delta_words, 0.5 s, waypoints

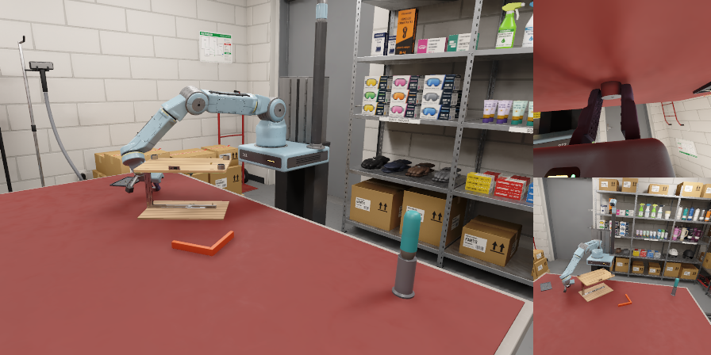R -498 432 1449, 17 84 52, -95 0 30, 25. Base. Camera 450, 0 26 97, 100 -1 0

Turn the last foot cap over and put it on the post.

R left 5 up 11 away 6 tipnear 8 ccw 2 tipleft 2 close 4 B500500500
